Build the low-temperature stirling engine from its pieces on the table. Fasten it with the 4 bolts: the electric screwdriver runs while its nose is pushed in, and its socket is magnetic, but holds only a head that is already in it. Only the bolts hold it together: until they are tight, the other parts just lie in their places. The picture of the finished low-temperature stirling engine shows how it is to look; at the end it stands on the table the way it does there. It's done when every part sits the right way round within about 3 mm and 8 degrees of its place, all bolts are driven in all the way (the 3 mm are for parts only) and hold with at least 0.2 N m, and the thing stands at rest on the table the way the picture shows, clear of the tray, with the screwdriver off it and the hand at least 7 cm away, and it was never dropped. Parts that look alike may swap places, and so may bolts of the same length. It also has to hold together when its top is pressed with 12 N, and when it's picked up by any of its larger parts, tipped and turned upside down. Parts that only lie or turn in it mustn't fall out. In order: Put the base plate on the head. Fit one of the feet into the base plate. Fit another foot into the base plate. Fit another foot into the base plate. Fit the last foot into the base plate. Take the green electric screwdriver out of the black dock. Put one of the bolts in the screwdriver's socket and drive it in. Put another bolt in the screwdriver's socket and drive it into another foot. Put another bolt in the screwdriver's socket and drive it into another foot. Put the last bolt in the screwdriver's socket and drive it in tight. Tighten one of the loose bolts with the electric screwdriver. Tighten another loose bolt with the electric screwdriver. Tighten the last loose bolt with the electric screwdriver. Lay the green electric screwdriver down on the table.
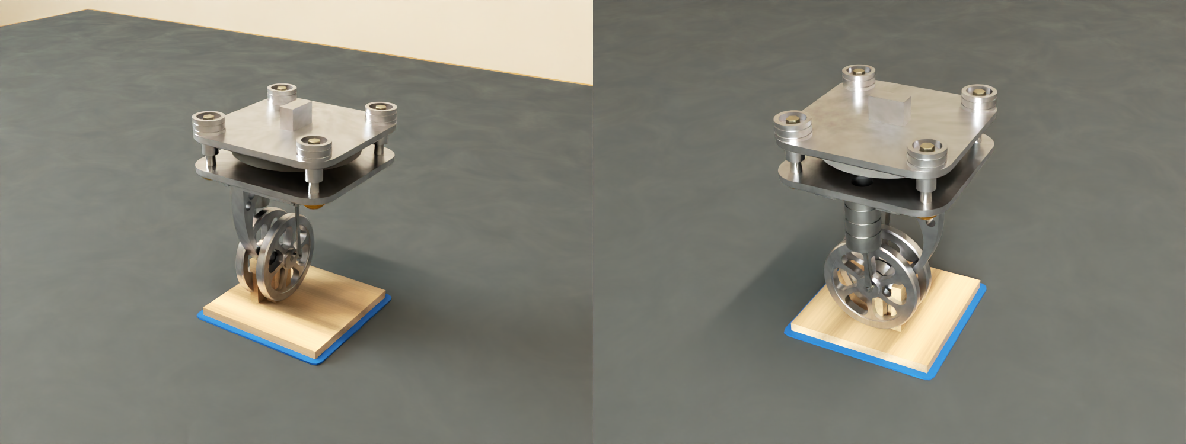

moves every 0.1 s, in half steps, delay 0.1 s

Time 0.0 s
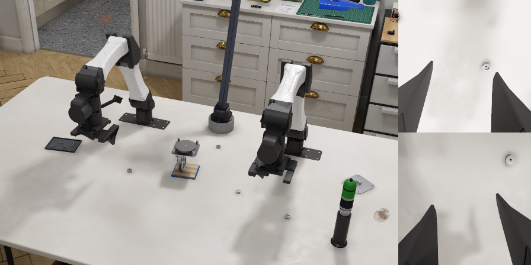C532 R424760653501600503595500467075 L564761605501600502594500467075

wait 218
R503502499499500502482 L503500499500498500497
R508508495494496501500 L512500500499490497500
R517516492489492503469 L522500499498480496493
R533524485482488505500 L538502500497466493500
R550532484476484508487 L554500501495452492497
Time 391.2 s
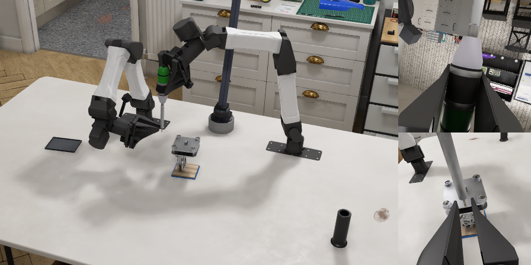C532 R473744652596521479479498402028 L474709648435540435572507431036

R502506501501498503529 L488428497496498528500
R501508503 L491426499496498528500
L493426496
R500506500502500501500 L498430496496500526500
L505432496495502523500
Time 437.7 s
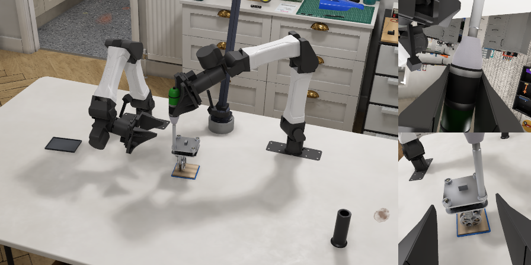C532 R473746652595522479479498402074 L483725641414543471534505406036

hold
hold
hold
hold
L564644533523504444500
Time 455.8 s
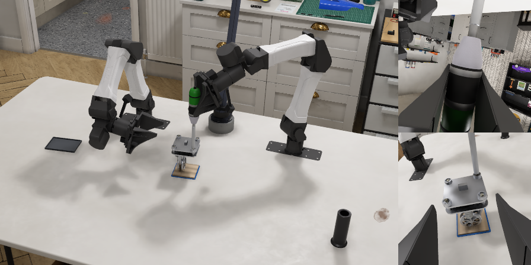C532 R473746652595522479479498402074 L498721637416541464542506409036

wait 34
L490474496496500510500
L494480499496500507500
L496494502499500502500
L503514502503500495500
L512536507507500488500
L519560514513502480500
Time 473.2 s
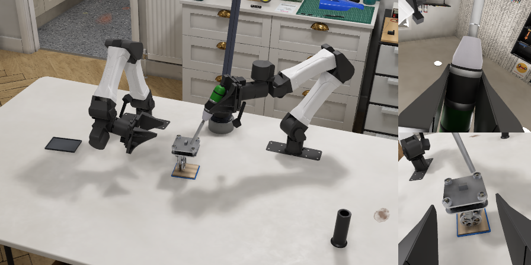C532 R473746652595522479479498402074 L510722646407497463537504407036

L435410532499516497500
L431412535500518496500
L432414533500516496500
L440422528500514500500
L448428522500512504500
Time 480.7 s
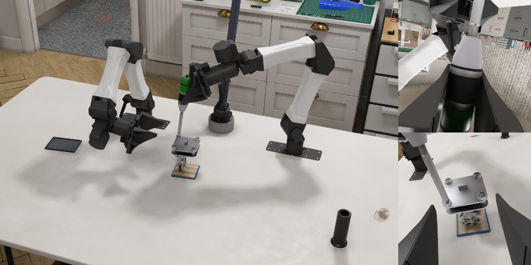C532 R473746652595522479479498402074 L489721658407530481521505402036

L476462497499500502500
L477462495499500502500
L478462493500500504500
L480462494499500506500
hold
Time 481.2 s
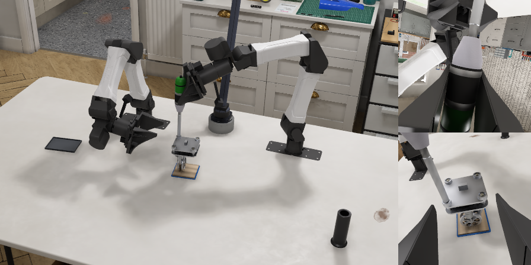C532 R473746652595522479479498402074 L486722657410539482522505402036

L486460496498500511500
hold
hold
hold
hold
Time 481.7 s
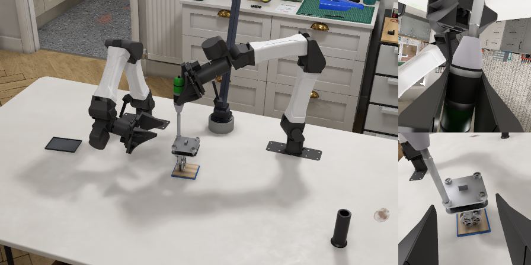C532 R473746652595522479479498402074 L486722657411541482522505403036

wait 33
L491462499
L493468500497500512500
L494476501499500509500
L500494500501500503500
L507512504502502497500
L516538508504502486500
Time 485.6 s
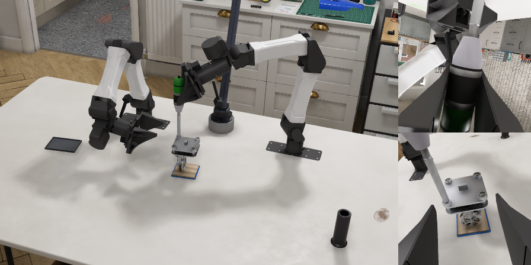C532 R473746652595522479479498402074 L486722657411541482522505403036

L526564511508500476500
L539590513511500467500
L552614516514500459500
L560628521516500451500
L567638521518500445500
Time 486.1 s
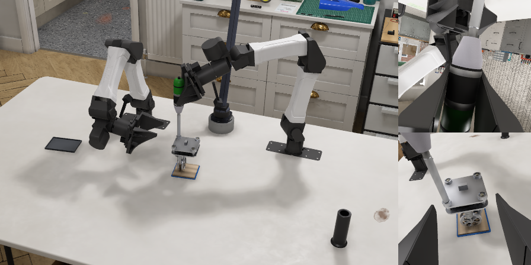C532 R473746652595522479479498402074 L486723658411542483521505402036

L568644524517502442500
L571646523518500441500
L572646521
hold
hold
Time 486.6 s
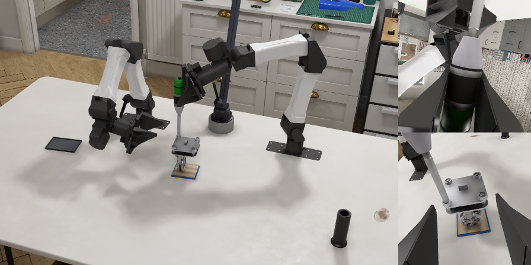C532 R473746652595522479479498402074 L486724658411542482522505402036

hold
hold
hold
hold
hold
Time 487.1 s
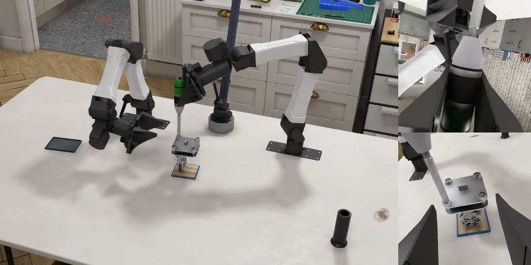C532 R473746652595522479479498402074 L486724657411541482522505402036

L569648522
hold
hold
L570646525
hold
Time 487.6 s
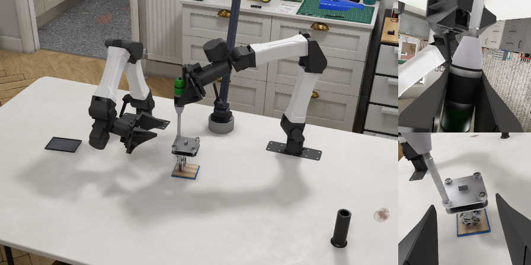C532 R473746652595522479479498402074 L486724657411541482522505402036

hold
hold
hold
hold
hold
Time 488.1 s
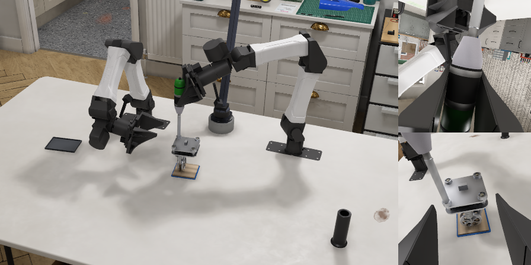C532 R473746652595522479479498402074 L486724657411541482522505402036

hold
L569648522
hold
hold
hold
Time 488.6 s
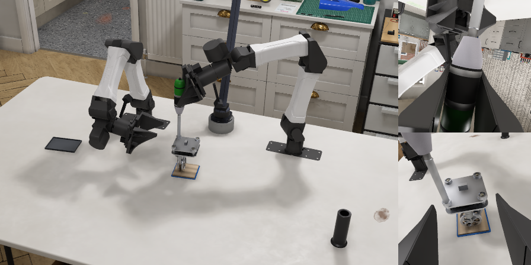C532 R473746652595522479479498402074 L486724657411541482522505403036

hold
hold
hold
hold
hold
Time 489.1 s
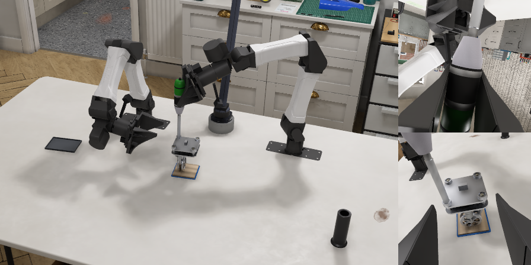C532 R473746652595522479479498402074 L486724657411541482522505403036

L570646525
hold
L568644524
L566638523516506444500
L557622522515506450500
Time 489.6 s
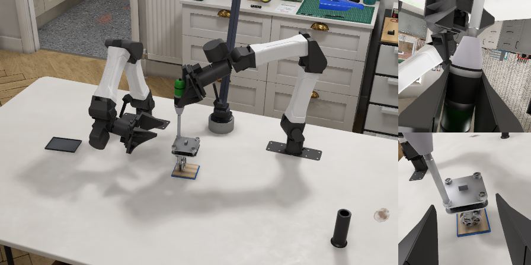C532 R473746652595522479479498402074 L486724657411542481524506403036

L546604521512504458500
L533576516509504468500
L521544508504502482500
L510516506503502492500
L502490501499502502500
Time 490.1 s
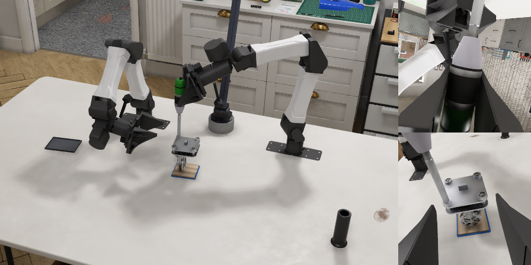C532 R473746652595522479479498402074 L486723657410540482522505403036

L495476504496502507500
L492466502495502511500
L492462497
hold
hold
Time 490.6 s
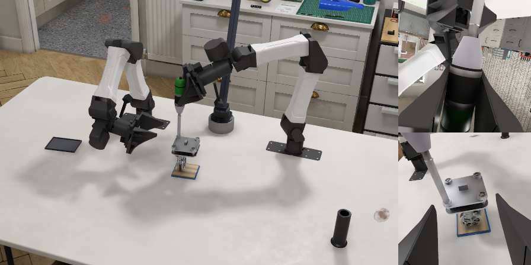C532 R473746652595522479479498402074 L486722657410539481523505403036

hold
L493462500
hold
hold
L494462499496502514500
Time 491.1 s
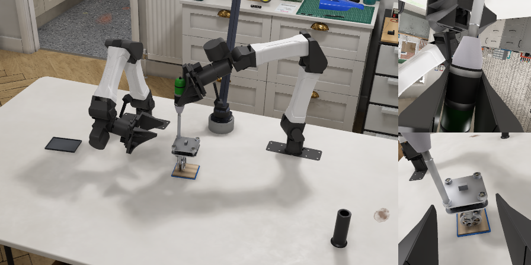C532 R473746652595522479479498402074 L486722657410540482522505403036

L493462500
hold
hold
hold
hold
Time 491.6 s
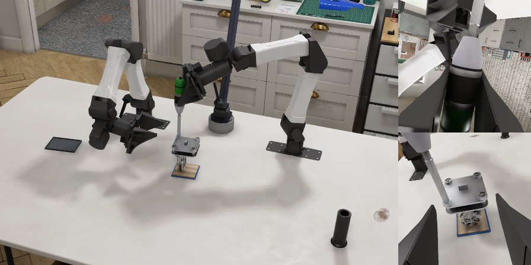C532 R473746652595522479479498402074 L486722657410539482522505403036

hold
hold
hold
hold
L493460500
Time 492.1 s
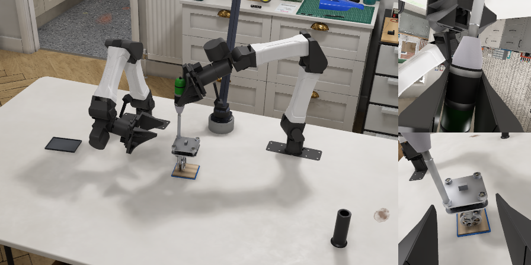C532 R473746652595522479479498402074 L486722657410539482522505403036

L493456500495502516500
L493452503493502522500
L498448499492502528500
L504446500490502534500
L508444505487502539500
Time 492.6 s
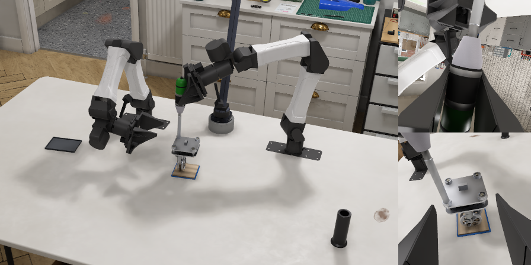C532 R473746652595522479479498402074 L487722657409537481522505403036

L513444506487500544500
L517444503486500545500
L518446504486500545500
L519446507487500546500
L523446505487500546500
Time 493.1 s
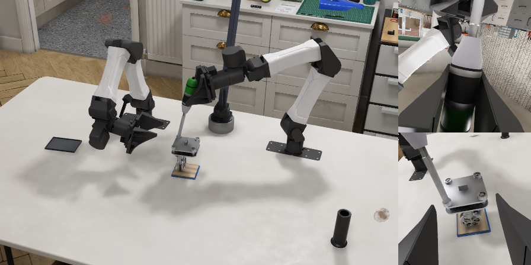C532 R473746652595522480479498402074 L493723659404519480521505402036

L524446508486500548500
L522442509486502545500
L521438504487500544500
L517430506488500542500
L515422507489500540500
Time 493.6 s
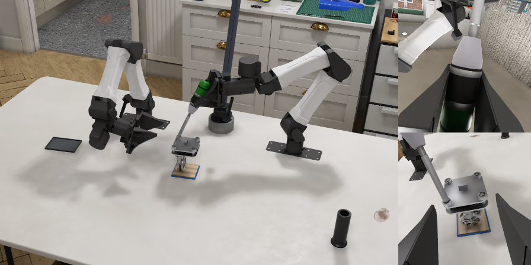C532 R473746652595522480479498402074 L499724660402498479521504402036

L511414502488500538500
L509410501
L507412504490502531500
L507416504
L506422501491500530500
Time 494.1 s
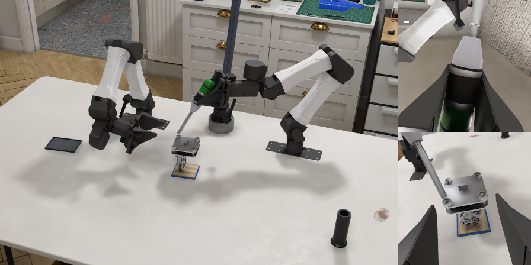C532 R473746652595522479479498402074 L502722661403490479520503402036

L506426501
hold
L507426500
hold
hold
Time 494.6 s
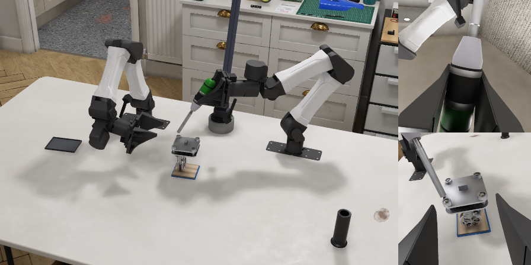C532 R473746652595522479479498402074 L502722661403489479520503402036

hold
hold
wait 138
L504420493490498524500
L506412487488494523500
L505396473485488521500
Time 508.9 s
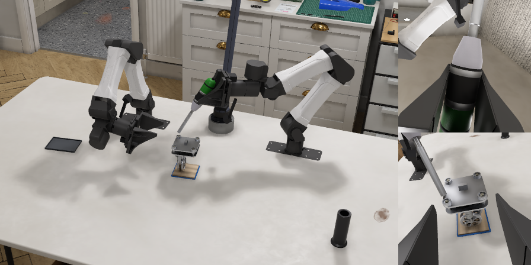C532 R473746652595522480479498402074 L502721660403489479521502402036

L508378458481484519500
L511376441478478512500
L515386431477474507500
L514420429479474496500
L512454428482476487500
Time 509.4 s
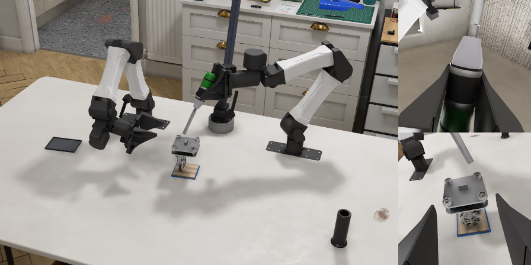C532 R473746652595522480479498402074 L504713648406497465535490407036

L512486425486476477500
L513502426486478473500
L518510429488480471500
L522510431489482472500
L525508433489484472500
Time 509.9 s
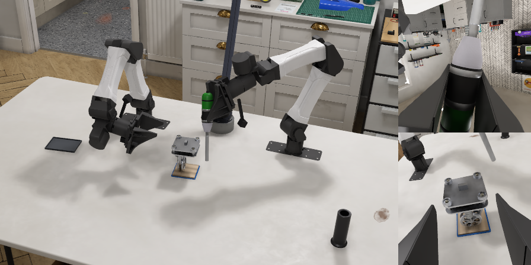C532 R473746652595522479479498402074 L510728632419531450542471414036

L530510434490484470500
L537510438491486469500
L541512443495488466500
L545512448495490466500
L549512448496492465500
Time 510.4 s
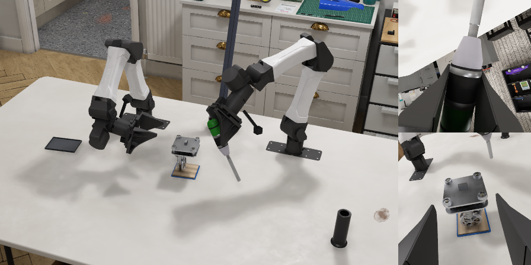C532 R473746652595522480479498402074 L522744621445563445535458416036

L553512453499492464500
L555510457501494461500
L559508462504496460500
L564506465506498461500
L567508471508500460500
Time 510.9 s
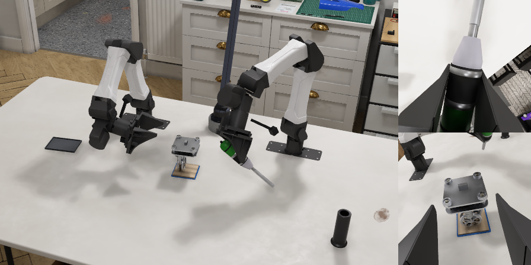C532 R473746652595522480479498402074 L540755615477585452519456412036

L569514477512500458500
L568520486517502458500
L567526495518502460500
L566532504523504460500
L565538510524504461500
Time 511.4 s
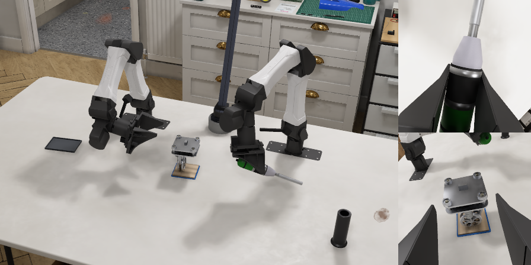C532 R473746652595522479479498402074 L557764616511595472503471404036

L566538515526504462500
L567534521528504463500
L558526520526504467500
L549524516522504472500
L536520511515504479500
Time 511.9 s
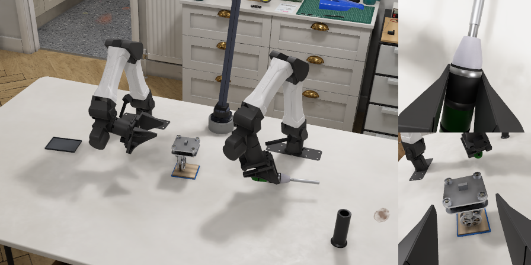C532 R473746652595522480479498402074 L571775622536593496496497400036

L527518505
L519516500501504491500
L514514500
L511510497500502493500
L511506497
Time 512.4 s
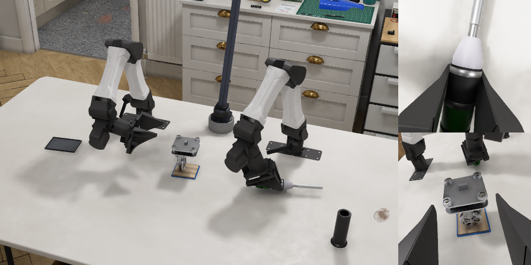C532 R473746652595522480479498402074 L573782623540592501495503400036

L508502498
L510498499499500494500
L508494498
L506494499
L507496497499500497500
L507498497
hold
L503500499
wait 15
R499500502 L506500499499500497515
R492498502502502501500 L506500499499500497507
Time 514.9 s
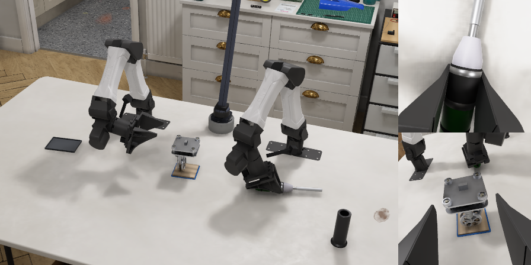C532 R473746652595522480479498402074 L573785623540592501495503400036

R483496504504506500500 L503500499
R469490509507514497500
R458486514508520495500 L506500499501500498520
R454482516510522495500
R457482516510520495500
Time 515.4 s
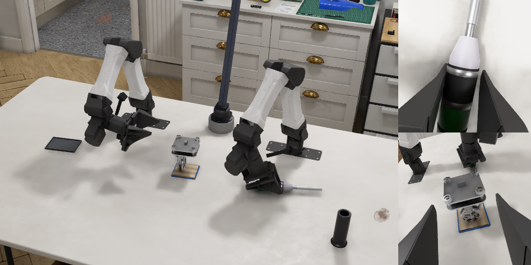C532 R468744653594522473471502404074 L574785623540592501495503400052

R465486514508516495500
R474490512507512497500 L503496499
L503490499
R495496504 L503480499
L502466497
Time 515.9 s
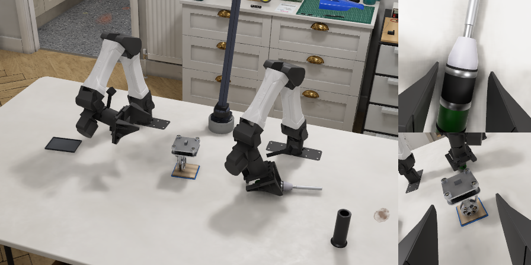C532 R460742656590521463460510409074 L574784623541591502495504400063

L500454496
L500452496
L502456497
L503468499498500499500
L501476498
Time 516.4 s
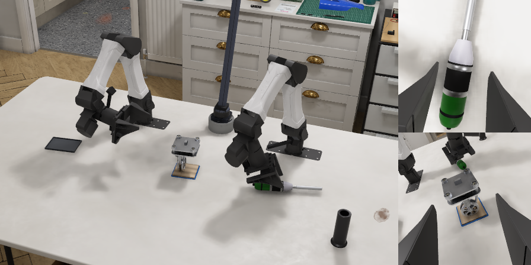C532 R460741656590521463460509409074 L574775623541591502495504400063

hold
L502492497
hold
hold
hold
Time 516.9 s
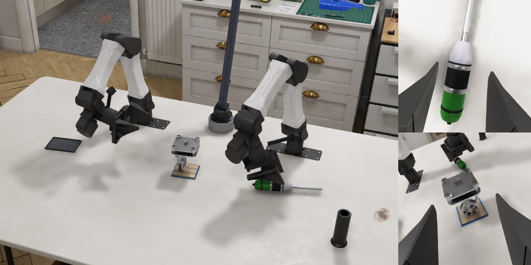C532 R460741656590521463460509409074 L574773623541591502495504400063

hold
hold
hold
hold
hold
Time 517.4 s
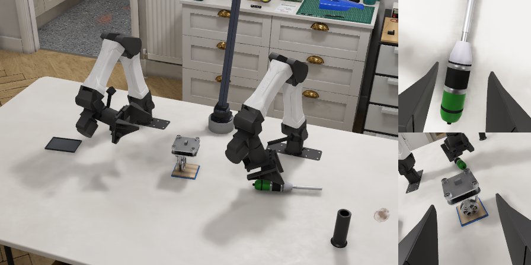C532 R460741656590521463460509409074 L574773623541591502495504400063

done
